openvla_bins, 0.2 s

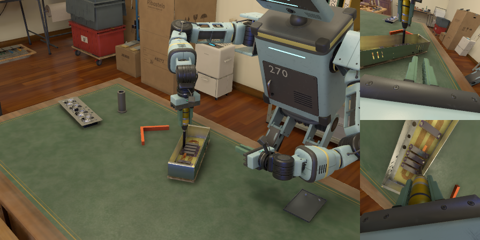R 21 8 1599, -1 89 46, -88 21 -42, 32. L 228 108 1481, -57 -24 79, 82 -26 51, 12. Base. Camera 918, 2 -88 -48

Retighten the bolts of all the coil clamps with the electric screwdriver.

128 128 128 128 128 128 1 128 128 128 128 128 128 28 128 128 128
